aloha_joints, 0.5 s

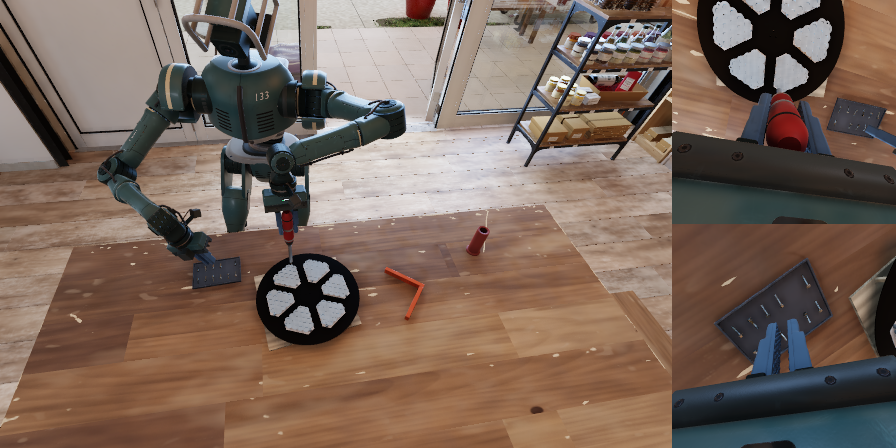R joints 55 32 -62 91 -102 86 -126, 466 -89 65, -9 34 -94, 8 94 33, 10. L joints 113 41 -108 113 -90 79 -95, 459 164 223, 25 6 -97, 24 -97 0, 30. Torso joints 363. Base. Camera 1100 282 983, -66 1 -75, -2 100 4
[1.964, 0.723, -1.886, 1.979, -1.577, 1.383, -1.664, 0.27, 0.968, 0.558, -1.084, 1.589, -1.781, 1.492, -2.197, 0.09, 0.363, 0.000, 0.000, 0.000]

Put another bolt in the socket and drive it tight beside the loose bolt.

[1.963, 0.725, -1.885, 1.981, -1.579, 1.382, -1.670, 0.00, 1.069, 0.514, -1.279, 1.622, -1.981, 1.599, -2.438, 0.09, 0.363, 0.000, 0.000, 0.000]
